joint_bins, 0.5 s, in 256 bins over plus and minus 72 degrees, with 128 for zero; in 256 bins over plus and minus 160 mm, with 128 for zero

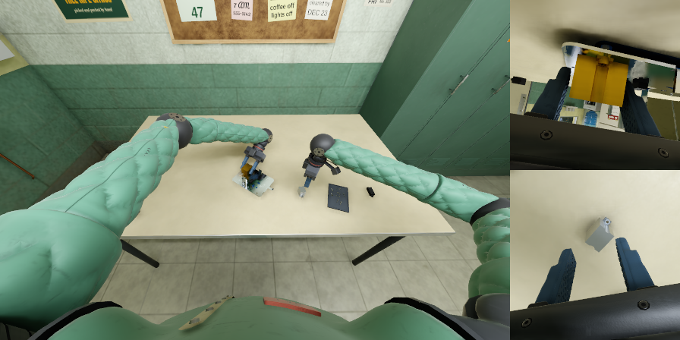R joints 48 55 -62 120 66 -94 0, 631 -257 108, 0 1 -100, -86 51 1, 45. L joints 80 5 -117 57 109 -112 14, 776 35 30, -64 49 -60, -61 -79 0, 52. Torso joints 727. Base. Head -1 47. Camera 145 -5 724, 67 -1 -74, -1 -100 0

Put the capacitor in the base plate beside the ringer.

121 125 132 126 123 128 173 105 137 128 123 133 137 127 129 162 127 128 128 128 128 128
